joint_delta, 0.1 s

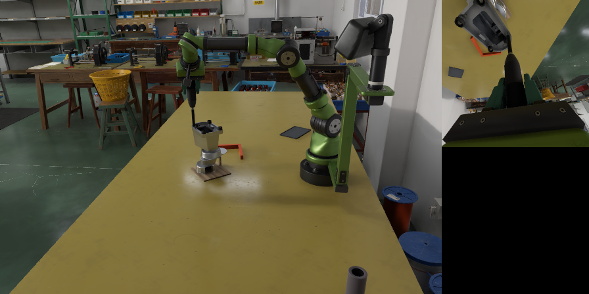R joints -35 29 -36 63 -49 101 48, 494 -6 337, 17 -55 -82, 96 27 2, 37. Camera 173 1244 648, 16 -91 -39, -99 -16 -4

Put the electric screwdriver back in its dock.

R500503501507503495504463
